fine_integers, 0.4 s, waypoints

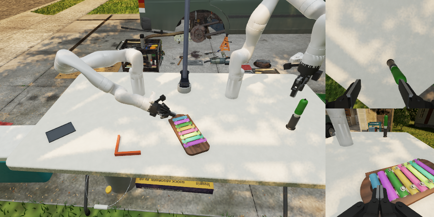R 352 -74 61, -6 88 -47, 100 7 0, 0. L 387 528 261, 0 0 -100, -70 72 0, 74. Camera 1209 -29 790, -78 -9 -62, -9 100 -3
35205,-7419,6116,-14923,-16010,-8975,0,38721,52784,26068,11828,-29062,48,7386

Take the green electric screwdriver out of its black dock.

35180,-7377,6067,-14916,-16020,-8956,0,36238,59747,24431,6586,-30681,45,7079
